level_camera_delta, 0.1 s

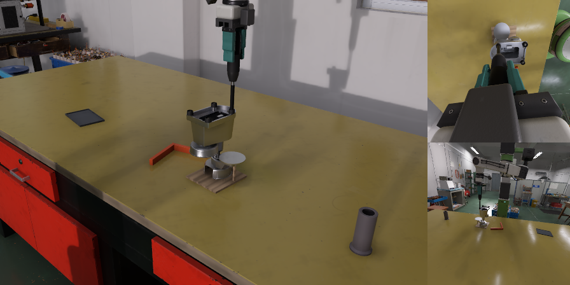R 55 236 1019, 0 100 -1, -60 -1 -80, 33. Base. Camera 1346, 1 43 90, 100 -2 0

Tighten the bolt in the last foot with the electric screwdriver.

R500503501500500500468
